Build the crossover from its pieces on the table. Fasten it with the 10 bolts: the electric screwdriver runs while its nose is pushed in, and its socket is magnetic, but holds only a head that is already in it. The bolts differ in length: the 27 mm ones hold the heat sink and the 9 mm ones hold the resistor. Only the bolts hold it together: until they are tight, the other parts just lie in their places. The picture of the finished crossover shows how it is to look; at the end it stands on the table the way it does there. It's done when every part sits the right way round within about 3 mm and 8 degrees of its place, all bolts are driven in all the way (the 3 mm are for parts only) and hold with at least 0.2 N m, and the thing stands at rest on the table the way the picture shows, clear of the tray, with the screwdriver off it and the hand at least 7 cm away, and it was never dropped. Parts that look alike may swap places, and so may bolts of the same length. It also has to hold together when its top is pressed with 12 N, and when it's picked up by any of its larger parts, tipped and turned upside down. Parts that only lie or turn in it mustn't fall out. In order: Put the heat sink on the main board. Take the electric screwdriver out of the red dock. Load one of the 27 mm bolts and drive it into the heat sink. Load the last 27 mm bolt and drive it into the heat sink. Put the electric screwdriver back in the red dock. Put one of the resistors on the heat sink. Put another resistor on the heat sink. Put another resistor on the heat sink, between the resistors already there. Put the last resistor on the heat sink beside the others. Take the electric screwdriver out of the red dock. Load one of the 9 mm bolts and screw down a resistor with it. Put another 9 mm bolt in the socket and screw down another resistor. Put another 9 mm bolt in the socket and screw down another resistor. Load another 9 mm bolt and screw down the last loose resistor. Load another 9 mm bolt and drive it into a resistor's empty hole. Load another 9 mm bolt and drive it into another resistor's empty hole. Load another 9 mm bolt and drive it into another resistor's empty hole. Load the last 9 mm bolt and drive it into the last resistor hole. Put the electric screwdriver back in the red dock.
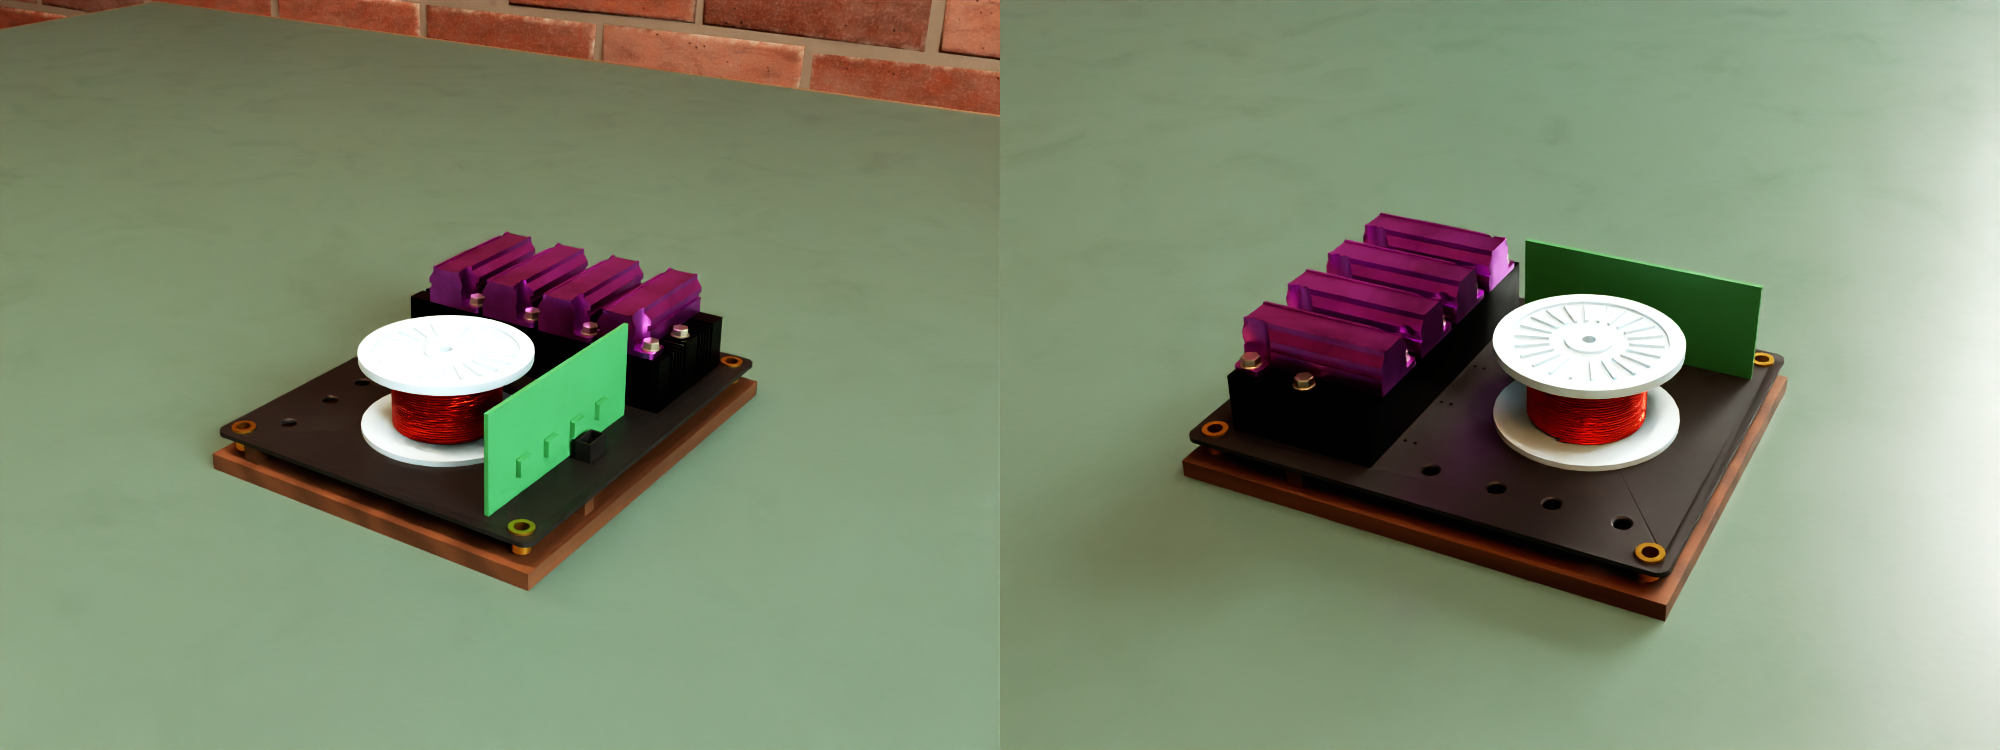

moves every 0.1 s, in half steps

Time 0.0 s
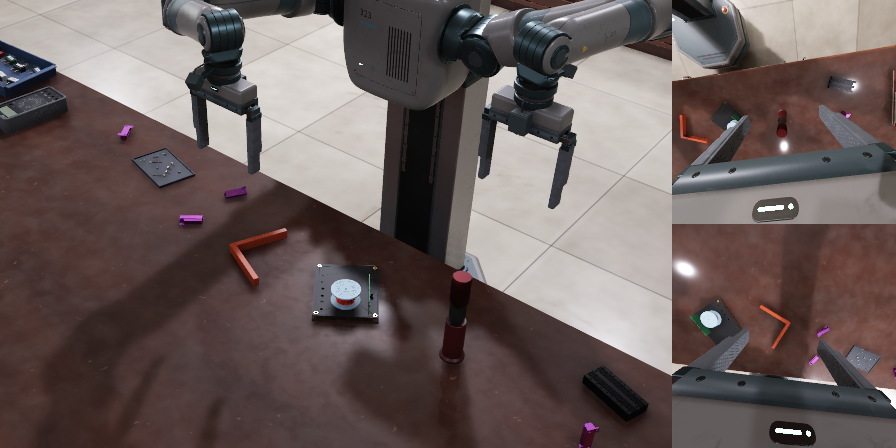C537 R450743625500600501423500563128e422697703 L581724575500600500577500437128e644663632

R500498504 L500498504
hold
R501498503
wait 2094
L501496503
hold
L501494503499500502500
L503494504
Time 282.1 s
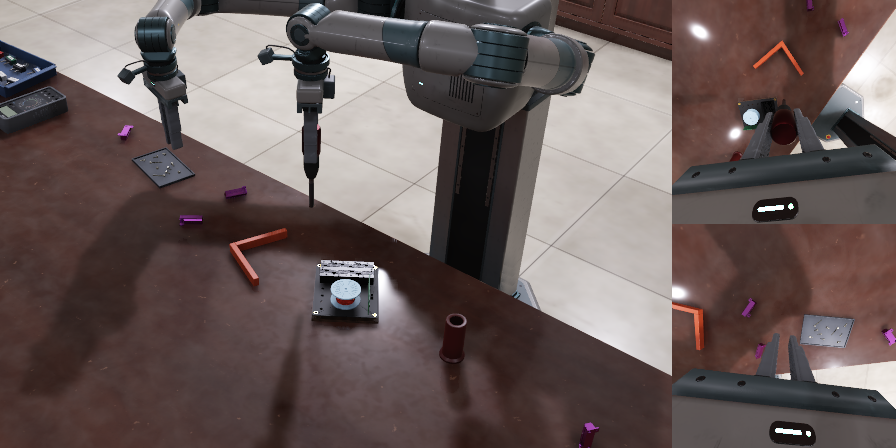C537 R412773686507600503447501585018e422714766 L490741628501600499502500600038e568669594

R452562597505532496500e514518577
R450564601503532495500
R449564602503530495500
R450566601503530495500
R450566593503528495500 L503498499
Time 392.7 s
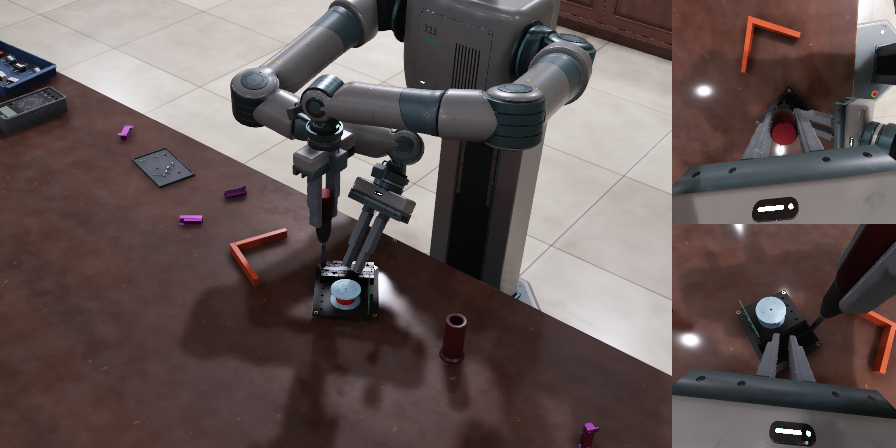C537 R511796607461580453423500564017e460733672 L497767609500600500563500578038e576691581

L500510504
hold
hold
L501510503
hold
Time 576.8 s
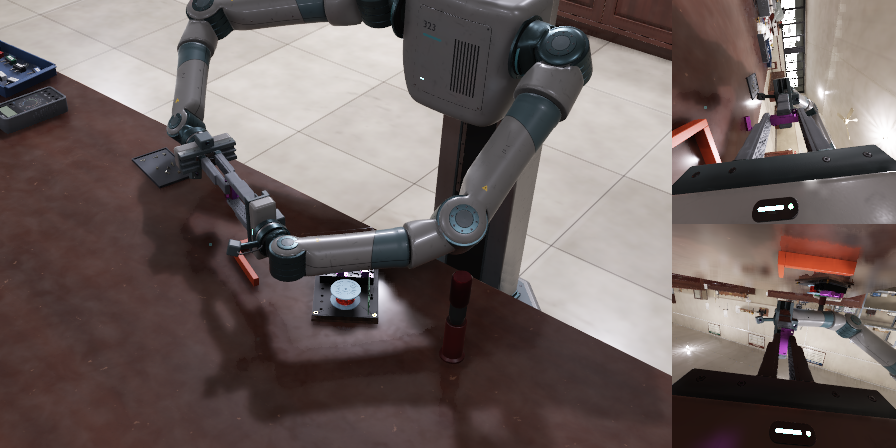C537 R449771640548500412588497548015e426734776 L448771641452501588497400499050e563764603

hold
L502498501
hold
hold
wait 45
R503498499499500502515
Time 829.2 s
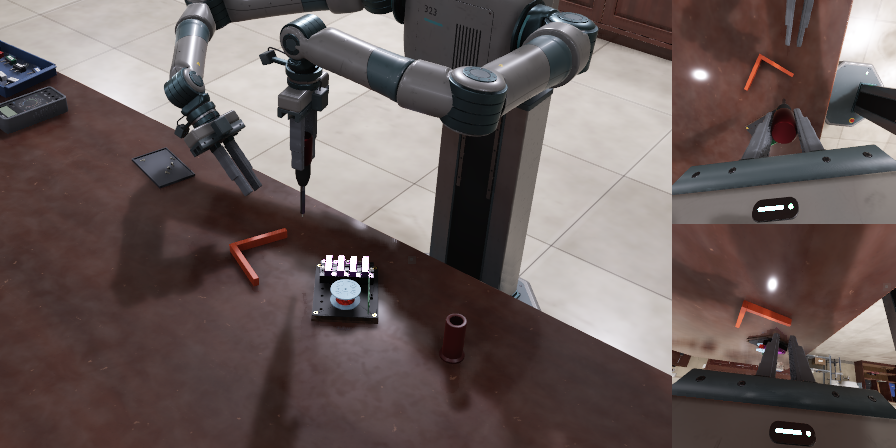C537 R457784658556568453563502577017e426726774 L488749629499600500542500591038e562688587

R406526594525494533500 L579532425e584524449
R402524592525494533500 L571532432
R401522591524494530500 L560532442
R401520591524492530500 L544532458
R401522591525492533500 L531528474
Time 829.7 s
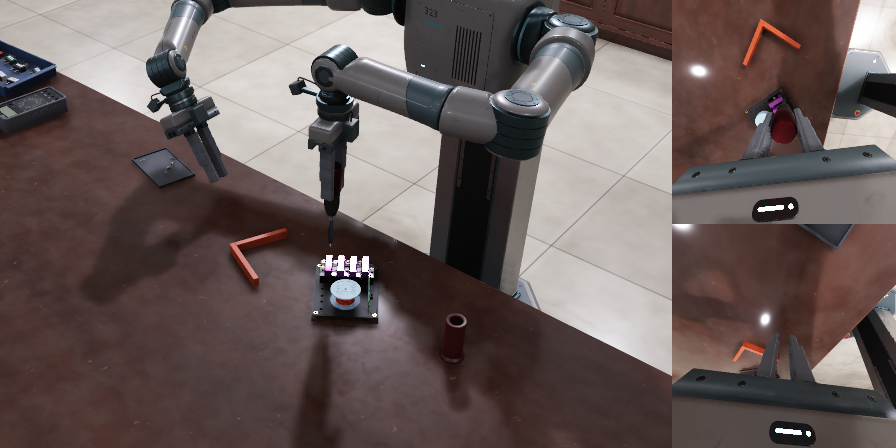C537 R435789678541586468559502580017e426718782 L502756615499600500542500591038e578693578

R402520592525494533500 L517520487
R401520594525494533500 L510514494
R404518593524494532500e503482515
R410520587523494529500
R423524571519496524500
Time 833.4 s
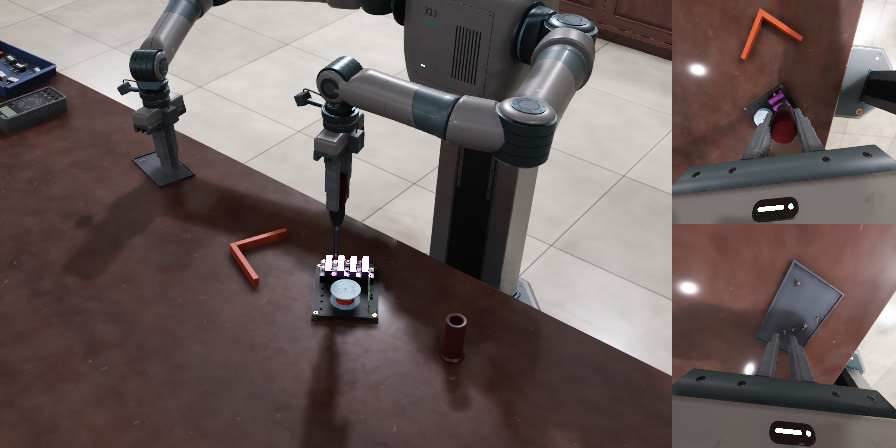C537 R405803704512599493554499584017e427716787 L504760614500600500542500591038e581696577

hold
hold
hold
hold
hold
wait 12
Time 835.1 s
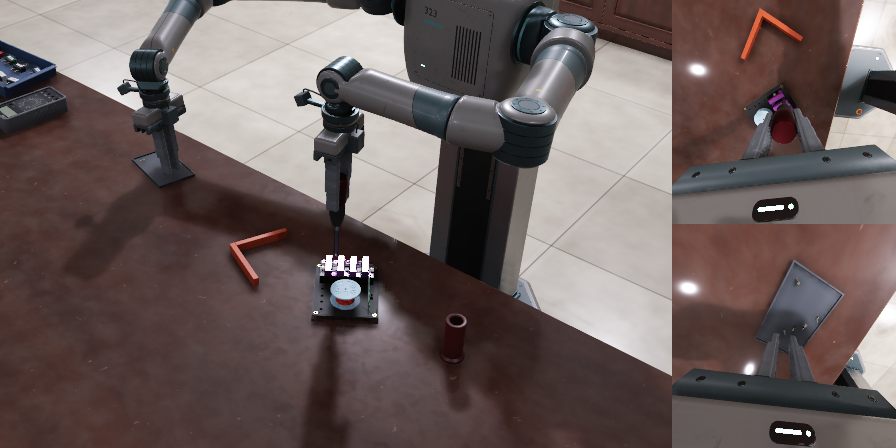C537 R405803704512599493554499584017e427716787 L504760614500600500542500591038e581696577

hold
hold
hold
hold
hold
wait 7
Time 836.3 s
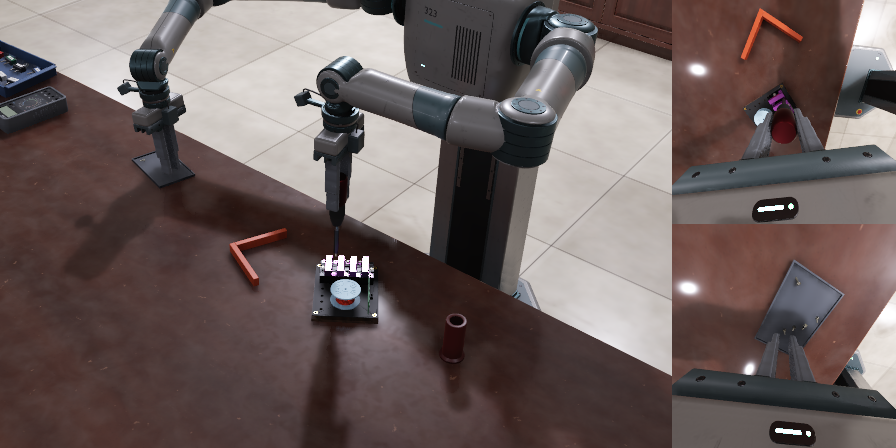C537 R405803704512599493554499584017e427716787 L504760614500600500542500591038e581696577

hold
hold
hold
hold
hold
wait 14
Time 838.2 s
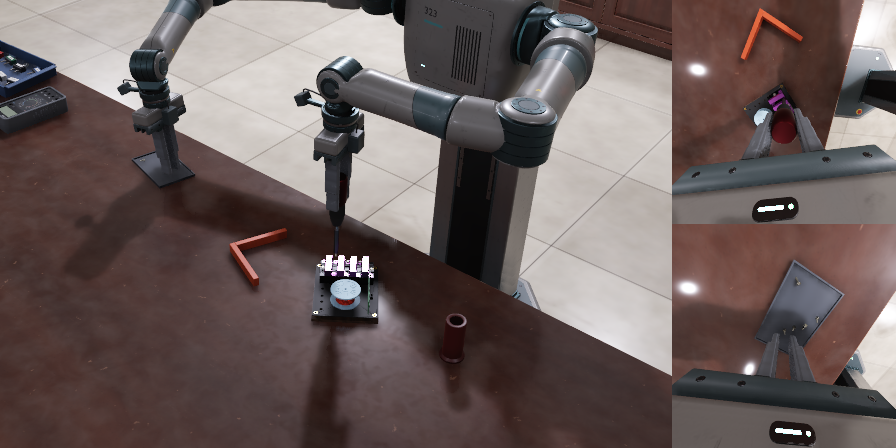C537 R405803704512599493554499584017e427716787 L504760614500600500542500591038e581696577

hold
hold
hold
hold
hold
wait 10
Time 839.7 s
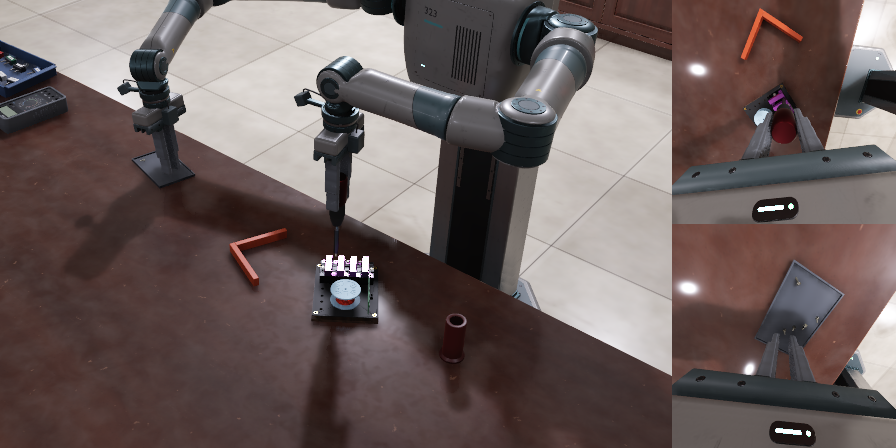C537 R405803704512599493554499584017e427716787 L504760614500600500542500591038e581696577

hold
hold
hold
hold
hold
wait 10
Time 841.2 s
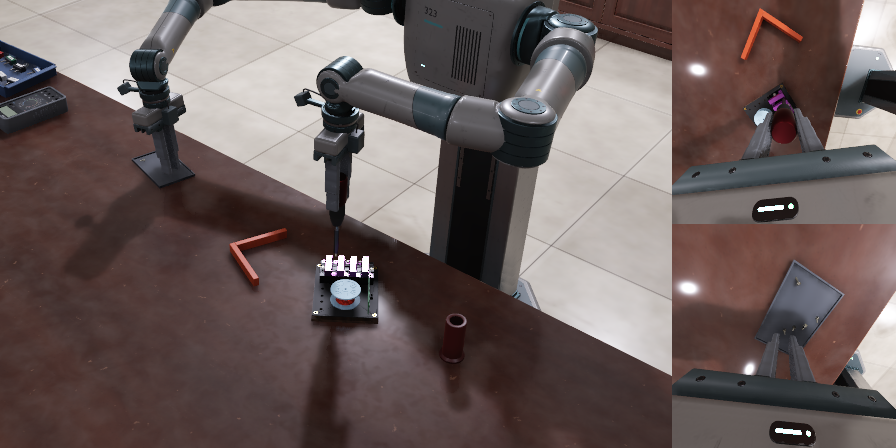C537 R405803704512599493554499584017e427716787 L504760614500600500542500591038e581696577

hold
hold
hold
R503498499500500500493 L503498502
L503502502
R504500500 L503506502
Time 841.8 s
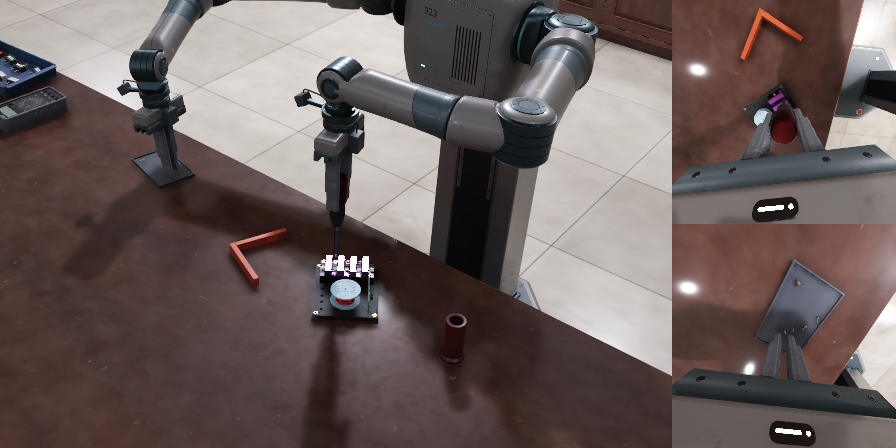C537 R405803704512599493554499584010e427716787 L504761614500600500542500591038e581696577

L503512502
R503502502499498502500 L503516502
R502506501 L504514500
R502510501
R500512500 L503500499
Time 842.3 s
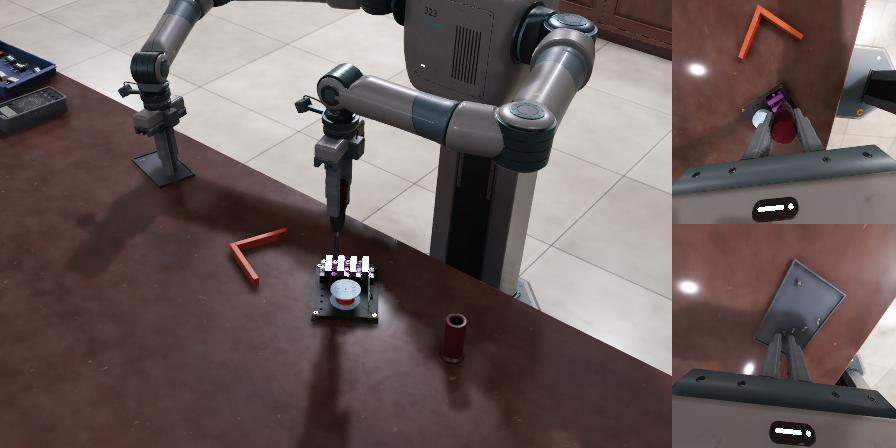C537 R405805704511599493553500585010e427716787 L504764614500600500542500591038e581698577

R500510500 L503498502
L503498502
L503498502
hold
R503500502500500500489 L502498501
hold
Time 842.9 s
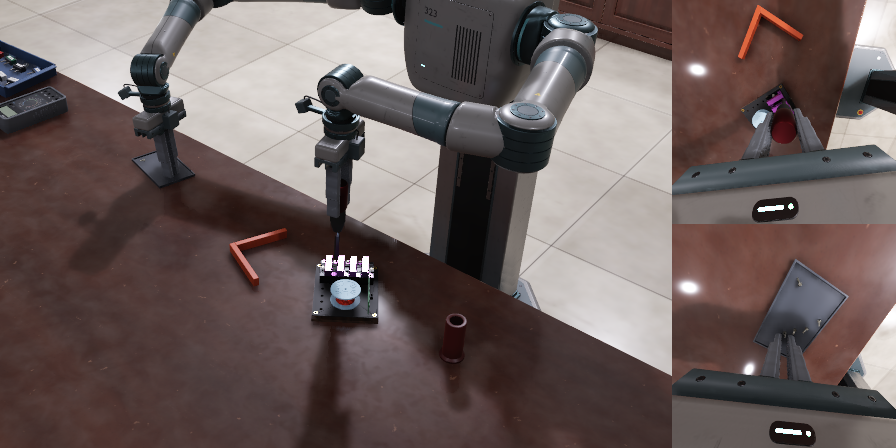C537 R405806704511599493553500585003e427717786 L504764614500600500542500591038e581698577

L502500501
R503500499
hold
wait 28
L502498501
L500496500
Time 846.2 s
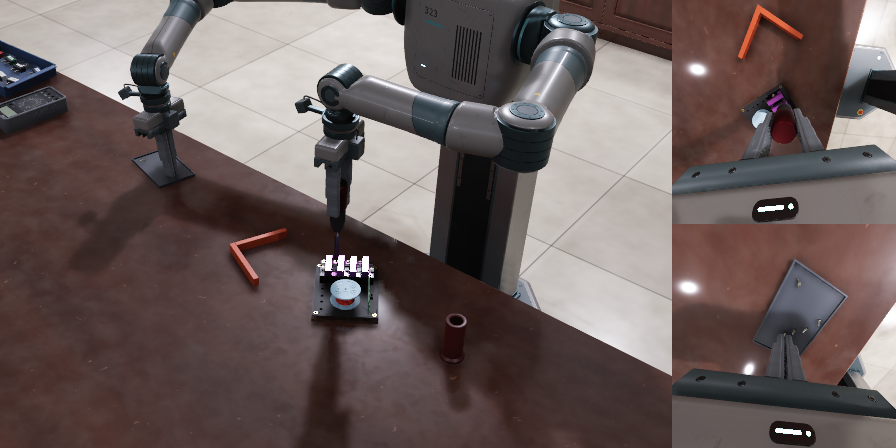C537 R405806705511599493553500585001e427717786 L504764614500600500542500591038e581698577

hold
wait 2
L503496499
L503498499
hold
L502500501
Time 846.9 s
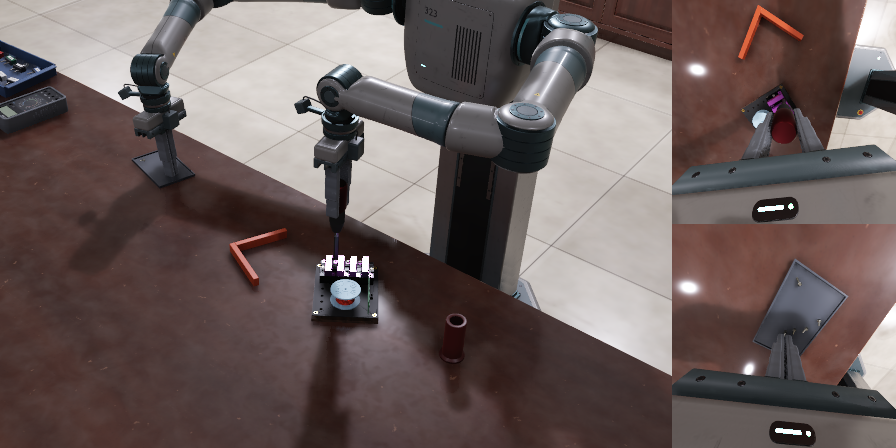C537 R405806705511599493553500585001e427717786 L504764614500600500542500591038e581698577

hold
hold
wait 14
R503498499
R503492499 L503500502
R503484499 L503506502
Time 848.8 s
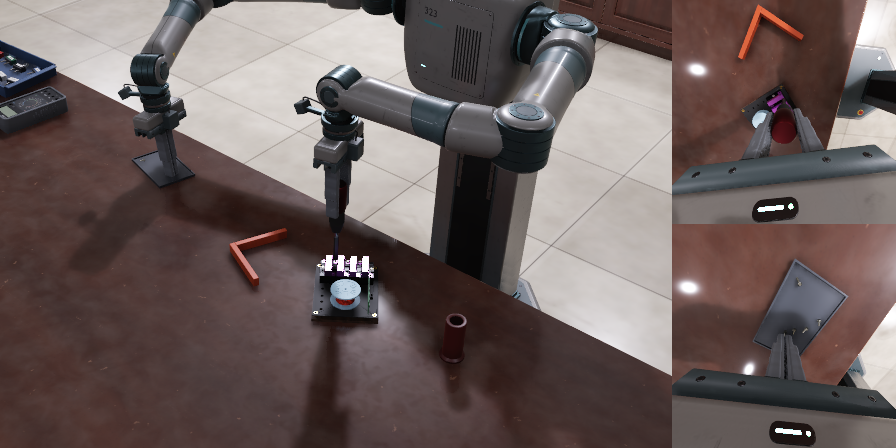C537 R405806704511599493553500585001e427717786 L503765614500600500542500591038e580698577

R503470499 L503510502
R504460497497498501500 L503512499
R509456492495492502500
R517460487490484501500 L503510499
R527468476485476503500
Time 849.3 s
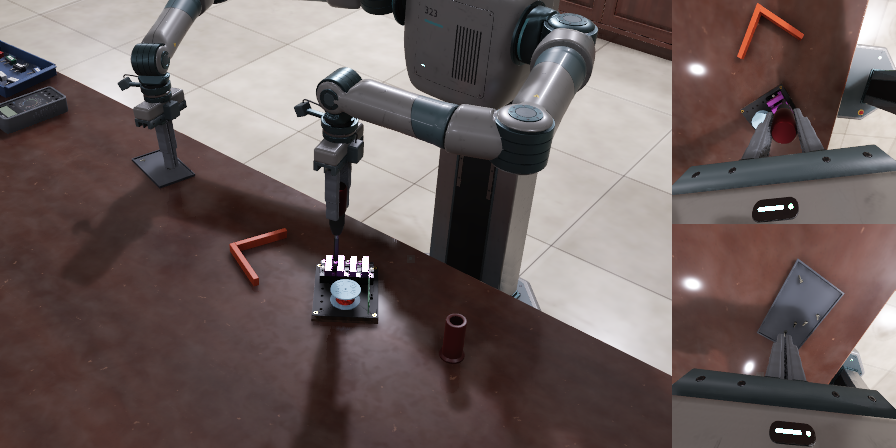C537 R406799703511599491550503587001e428715788 L504766614500600500542500591038e580699577

R534478469482470504500
R541486464478464506500
R543490460476462505500
R545490461474460506500
R545490461474460506500 L503508499
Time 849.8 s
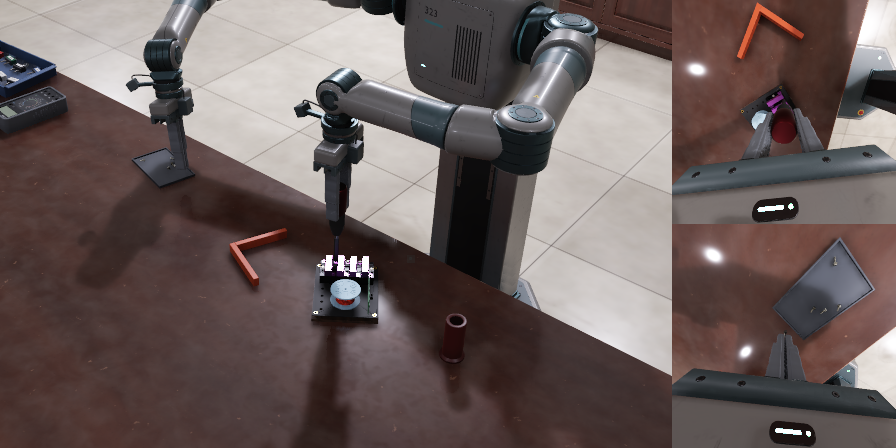C537 R414796696512597478526518595001e429714791 L504766614500600500542500591038e580699577

R545490461475460507500e504496509
R546492459475460509500 L502508501
R545492457474462510500
R547494458474462513500
R543492460473464515500
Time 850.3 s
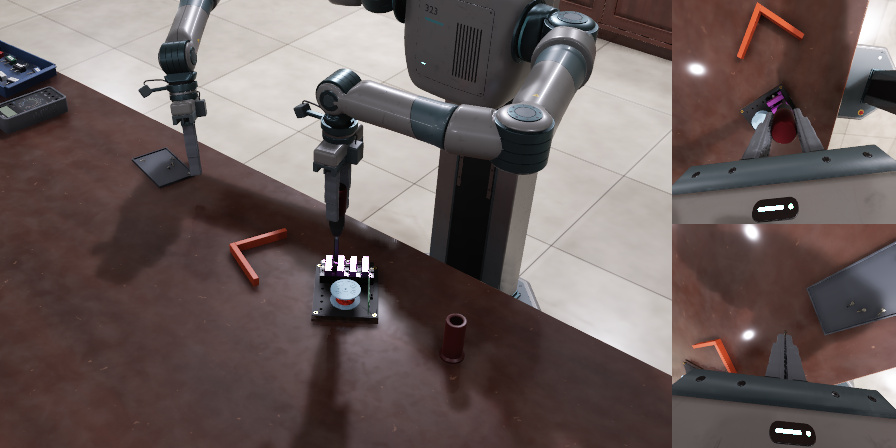C537 R423794687514592464496537593001e430714793 L503766614500600500542500591038e580699577

R545490461475464516500
R547490462475464516500 L504506500
R547490462474464518500 L504508500
R545490461472464517500
R543492460472464517500
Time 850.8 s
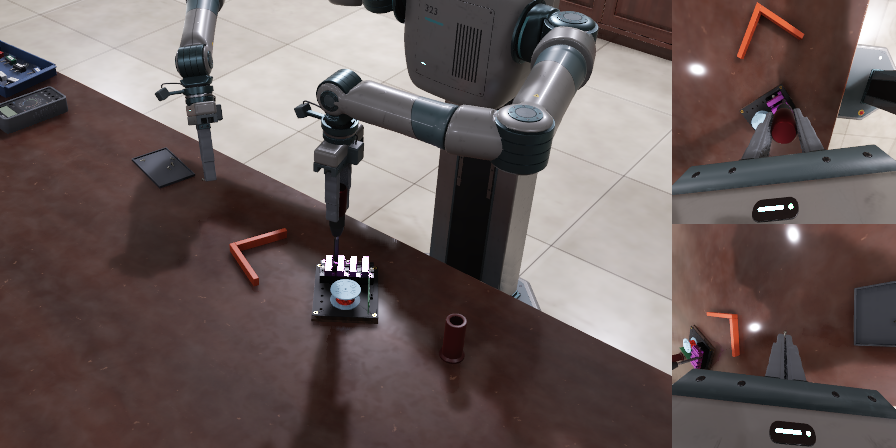C537 R433793679514586451467551579001e431715795 L504767614500600500542500591038e580699577

R543490460473464519500
R546492459474466522500
R548490460473468524500
R547490462473470524500
R547490462473470524500
